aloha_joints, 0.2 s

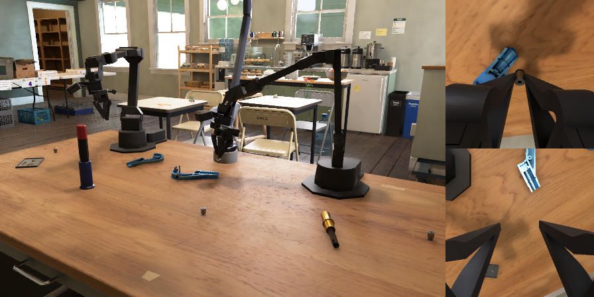R joints 20 -15 112 7 83 50, 310 -351 195, -5 11 -99, 51 86 7, 53. L joints 72 5 110 -12 54 49, 214 104 96, 22 -12 -97, 50 87 0, 13. Camera 1244 776 450, -81 -52 -26, -54 84 0
[1.263, 0.089, 1.924, -0.218, 0.949, 0.850, 0.20, 0.354, -0.264, 1.955, 0.123, 1.457, 0.869, 0.80]

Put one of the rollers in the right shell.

[1.279, 0.198, 1.753, -0.214, 1.008, 0.845, 0.05, 0.178, -0.299, 2.042, 0.142, 1.426, 0.806, 0.75]
